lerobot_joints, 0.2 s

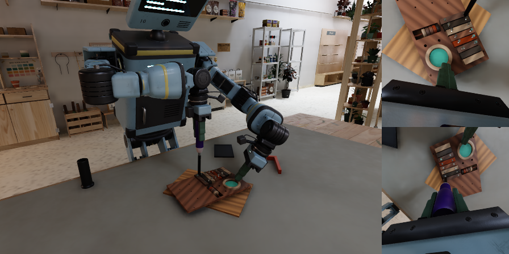R joints 105 18 -89 105 -96 90 8, 418 -20 194, 1 0 -100, 98 -19 1, 34. L joints 79 13 -62 50 86 -89 -100, 533 72 44, -34 -41 -84, -76 64 -1, 0. Torso joints 455. Base. Camera 1022 -445 472, -80 51 -31, 55 83 -3
{"right_j1.pos": 105.3, "right_j2.pos": 17.8, "right_j3.pos": -89.5, "right_j4.pos": 105.2, "right_j5.pos": -95.9, "right_j6.pos": 90.0, "right_j7.pos": 8.3, "right_grip.pos": 31, "left_j1.pos": 78.6, "left_j2.pos": 12.6, "left_j3.pos": -62.4, "left_j4.pos": 50.3, "left_j5.pos": 86.3, "left_j6.pos": -88.7, "left_j7.pos": -100.4, "left_grip.pos": 0, "t1.pos": 455.2, "forward.pos": 0.0, "left.pos": 0.0, "turn_left.pos": 0.0}

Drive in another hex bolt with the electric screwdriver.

{"right_j1.pos": 105.4, "right_j2.pos": 17.8, "right_j3.pos": -89.4, "right_j4.pos": 105.0, "right_j5.pos": -95.8, "right_j6.pos": 90.1, "right_j7.pos": 8.1, "right_grip.pos": 18, "left_j1.pos": 78.3, "left_j2.pos": 12.3, "left_j3.pos": -62.9, "left_j4.pos": 49.5, "left_j5.pos": 85.7, "left_j6.pos": -88.4, "left_j7.pos": -100.6, "left_grip.pos": 0, "t1.pos": 454.7, "forward.pos": -0.1, "left.pos": -0.1, "turn_left.pos": 0.0}
